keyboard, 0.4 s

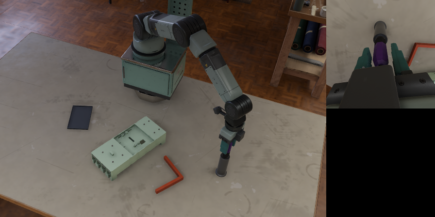R 300 1167 940, -1 100 1, -67 0 -75, 44. Camera 1347, 3 72 70, 100 -4 0

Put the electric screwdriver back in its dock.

> r60 s1
